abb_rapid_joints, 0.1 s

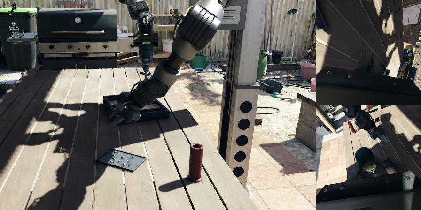R joints 86 10 -114 119 -18 -25 -89, 369 123 287, 4 76 -65, 100 -5 1, 36. L joints 57 58 -117 96 14 -12 -38, 509 330 81, 61 -41 -67, 34 -63 70, 17. Torso joints 865. Base. Camera 453 1438 543, -10 -93 -34, -99 10 2
T_ROB_R: MoveAbsJ [86.5,10.2,-113.8,119.5,-18.4,-25.0,-88.9], vmax, fine, tool0;
T_ROB_R: g_MoveTo 36.0;
T_ROB_L: MoveAbsJ [57.0,58.2,-117.2,96.3,14.0,-12.5,-37.8], vmax, fine, tool0;
T_ROB_L: g_MoveTo 16.9;
Set_torso [865.2];
Set_base [0.0,0.0,0.0];

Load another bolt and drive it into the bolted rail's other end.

T_ROB_R: MoveAbsJ [84.0,11.5,-115.1,125.1,-17.4,-26.0,-94.4], vmax, fine, tool0;
T_ROB_R: g_MoveTo 0.4;
T_ROB_L: MoveAbsJ [61.7,59.9,-114.6,95.3,-4.7,-12.3,-13.4], vmax, fine, tool0;
T_ROB_L: g_MoveTo 13.9;
